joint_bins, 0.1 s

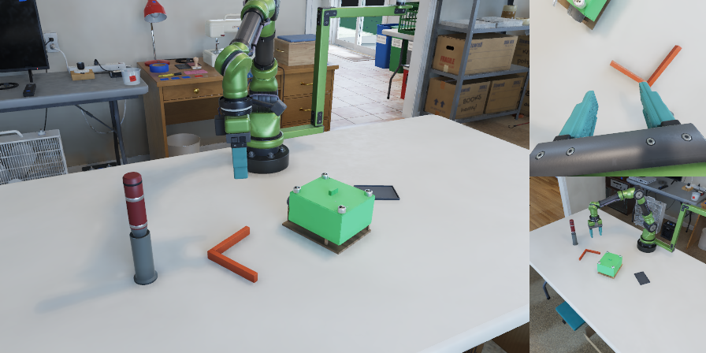R joints 22 22 -14 90 -16 83 49, 370 -228 188, 1 5 -100, 93 -36 -1, 60. Camera 1163 -548 581, -81 39 -44, 43 90 1

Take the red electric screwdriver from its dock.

142 136 128 118 141 140 117 163
